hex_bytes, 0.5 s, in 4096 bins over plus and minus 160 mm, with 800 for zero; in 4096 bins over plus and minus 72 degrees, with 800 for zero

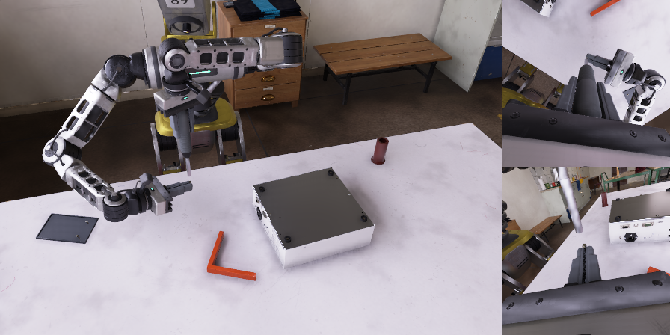R -182 831 891, 81 17 56, 57 0 -82, 2. L -173 640 897, 0 100 1, -77 0 -64, 30. Base. Camera 1710, 0 65 76, 100 0 0

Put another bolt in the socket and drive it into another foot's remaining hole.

90B7F47DA800800800FFF800800800800800800FFD800800800
